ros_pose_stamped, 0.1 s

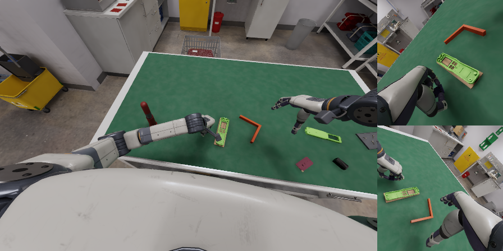R 439 -320 248, 0 0 -100, 91 43 0, 96, tips 15 -12 123, 21 106 124, 4 106 125, -13 107 122, -28 104 102. L 448 -41 44, -2 -1 -100, -87 49 1, 11, tips 17 -29 107, 17 -65 107, 6 -45 62, -10 -43 56, -22 -42 51. Base. Head 9 60. Camera 116 10 660, 49 7 -87, 15 -99 0
right_pose: {position: {x: 0.4392, y: -0.3201, z: 0.2476}, orientation: {x: 0.536, y: 0.844, z: -0.001, w: 0.001}}
right_gripper: {position: 0.0960}
right_thumb: {thumb_x: 0.0150, thumb_y: -0.0120, thumb_z: 0.1231}
right_index: {index_x: 0.0211, index_y: 0.1057, index_z: 0.1242}
right_middle: {middle_x: 0.0040, middle_y: 0.1062, middle_z: 0.1253}
right_ring: {ring_x: -0.0125, ring_y: 0.1067, ring_z: 0.1216}
right_little: {little_x: -0.0281, little_y: 0.1044, little_z: 0.1022}
left_pose: {position: {x: 0.4476, y: -0.0410, z: 0.0440}, orientation: {x: 0.504, y: -0.864, z: -0.001, w: 0.011}}
left_gripper: {position: 0.0109}
left_thumb: {thumb_x: 0.0170, thumb_y: -0.0292, thumb_z: 0.1066}
left_index: {index_x: 0.0175, index_y: -0.0651, index_z: 0.1074}
left_middle: {middle_x: 0.0062, middle_y: -0.0451, middle_z: 0.0625}
left_ring: {ring_x: -0.0104, ring_y: -0.0430, ring_z: 0.0561}
left_little: {little_x: -0.0221, little_y: -0.0417, little_z: 0.0509}
base: {forward: 0.0000, left: 0.0000, turn_left: 0.000}
head: {pan: 0.151, tilt: 1.047}

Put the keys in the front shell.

right_pose: {position: {x: 0.4393, y: -0.3203, z: 0.2474}, orientation: {x: 0.536, y: 0.844, z: 0.000, w: 0.001}}
right_thumb: {thumb_x: 0.0149, thumb_y: -0.0119, thumb_z: 0.1231}
right_index: {index_x: 0.0211, index_y: 0.1056, index_z: 0.1243}
right_middle: {middle_x: 0.0039, middle_y: 0.1062, middle_z: 0.1253}
right_ring: {ring_x: -0.0126, ring_y: 0.1067, ring_z: 0.1216}
left_pose: {position: {x: 0.4609, y: -0.0853, z: 0.0479}, orientation: {x: 0.559, y: -0.829, z: 0.004, w: 0.012}}
left_gripper: {position: 0.0000}
left_thumb: {thumb_x: 0.0174, thumb_y: -0.0353, thumb_z: 0.1045}
left_index: {index_x: 0.0185, index_y: -0.0593, index_z: 0.1054}
left_middle: {middle_x: 0.0062, middle_y: -0.0448, middle_z: 0.0631}
left_ring: {ring_x: -0.0106, ring_y: -0.0433, ring_z: 0.0560}
left_little: {little_x: -0.0215, little_y: -0.0410, little_z: 0.0512}
head: {pan: 0.148, tilt: 1.046}
